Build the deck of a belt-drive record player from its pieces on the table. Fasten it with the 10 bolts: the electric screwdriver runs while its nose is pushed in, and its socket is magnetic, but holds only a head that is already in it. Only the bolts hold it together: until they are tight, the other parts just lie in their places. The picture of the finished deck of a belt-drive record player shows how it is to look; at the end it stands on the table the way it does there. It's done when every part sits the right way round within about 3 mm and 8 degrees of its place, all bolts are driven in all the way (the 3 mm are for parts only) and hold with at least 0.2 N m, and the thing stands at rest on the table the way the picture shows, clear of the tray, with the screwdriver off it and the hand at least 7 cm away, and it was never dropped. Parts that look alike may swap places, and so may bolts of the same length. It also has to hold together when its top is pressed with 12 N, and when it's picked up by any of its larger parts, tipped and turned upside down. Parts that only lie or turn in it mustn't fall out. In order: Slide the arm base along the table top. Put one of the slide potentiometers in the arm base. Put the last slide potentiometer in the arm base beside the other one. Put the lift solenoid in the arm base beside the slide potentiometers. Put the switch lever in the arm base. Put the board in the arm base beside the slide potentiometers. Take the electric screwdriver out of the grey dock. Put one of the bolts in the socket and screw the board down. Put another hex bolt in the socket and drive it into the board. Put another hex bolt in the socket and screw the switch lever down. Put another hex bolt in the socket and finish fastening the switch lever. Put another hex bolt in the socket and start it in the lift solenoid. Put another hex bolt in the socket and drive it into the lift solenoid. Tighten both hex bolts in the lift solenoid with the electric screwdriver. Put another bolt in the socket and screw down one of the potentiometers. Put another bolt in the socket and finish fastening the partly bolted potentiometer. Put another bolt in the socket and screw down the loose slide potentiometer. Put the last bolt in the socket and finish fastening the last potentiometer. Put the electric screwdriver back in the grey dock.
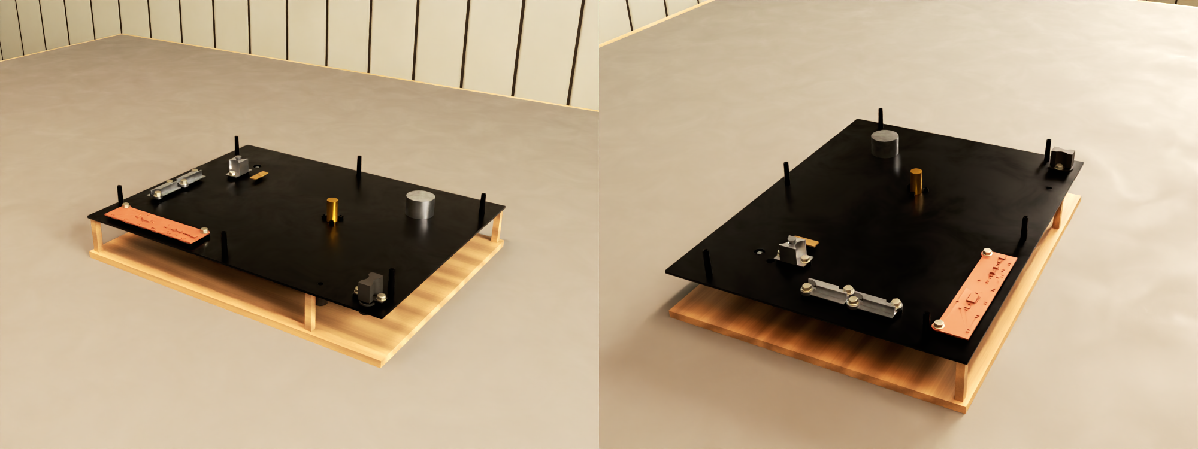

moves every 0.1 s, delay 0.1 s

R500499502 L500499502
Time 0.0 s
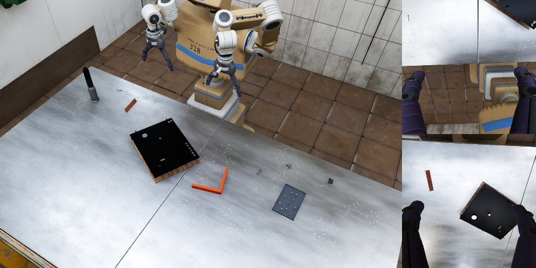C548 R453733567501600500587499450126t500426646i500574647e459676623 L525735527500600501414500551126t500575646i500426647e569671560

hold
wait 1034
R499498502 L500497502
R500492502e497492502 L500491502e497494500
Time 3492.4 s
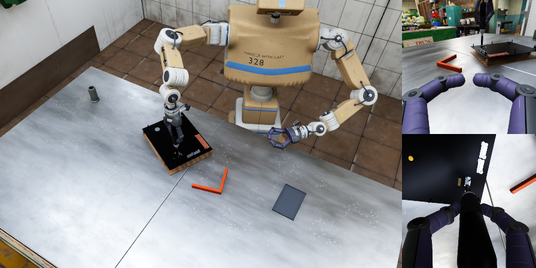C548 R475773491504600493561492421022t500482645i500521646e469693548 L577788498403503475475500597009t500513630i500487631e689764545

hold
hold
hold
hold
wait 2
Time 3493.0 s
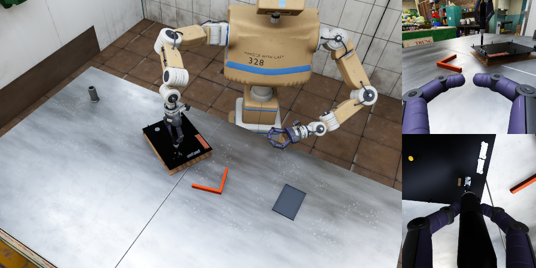C548 R475773491504600493561492421022t500482645i500521646e469693548 L577788498403503475475500597009t500513630i500487631e689764545

hold
hold
hold
hold
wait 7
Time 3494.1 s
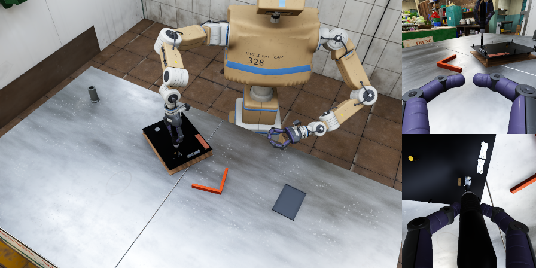C548 R475773491504600493561492421022t500482645i500521646e469693548 L577788498403503475475500597009t500513630i500487631e689764545

hold
hold
hold
hold
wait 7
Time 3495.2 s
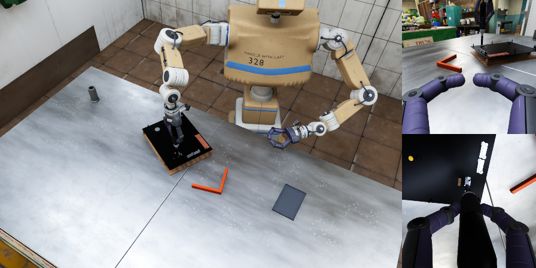C548 R475773491504600493561492421022t500482645i500521646e469693548 L577788498403503475475500597009t500513630i500487631e689764545

hold
hold
Rt500527487
hold
hold
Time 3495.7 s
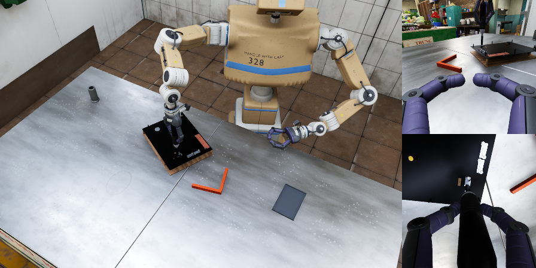C548 R475773491504600493561492421022t500482645i500521646e469693548 L577788498403503475475500597009t500513630i500487631e689764545

hold
hold
hold
hold
